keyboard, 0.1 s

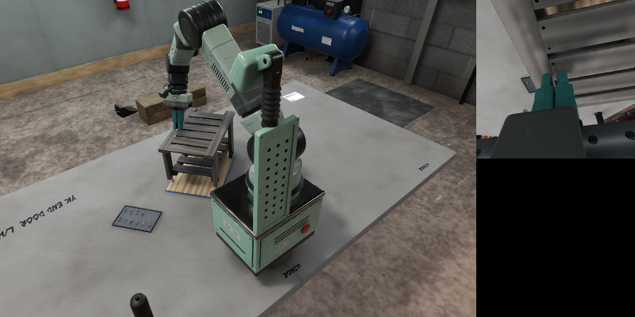R -234 652 1039, -7 95 -31, 97 -1 -23, 6. Camera 1644, -1 61 79, 100 2 0

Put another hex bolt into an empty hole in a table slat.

> f2 x6
